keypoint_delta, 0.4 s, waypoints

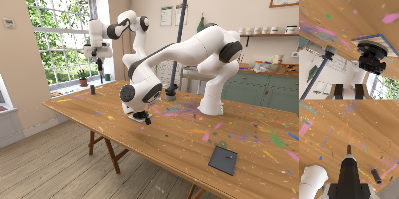R -374 141 1103, 0 100 0, -100 0 -2, 30. L -21 348 746, 23 58 78, -92 40 -2, 16. Camera 1252, 0 37 93, 100 0 0

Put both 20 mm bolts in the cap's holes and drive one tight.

R500499500470500500530500501 L564522443493475520477454532
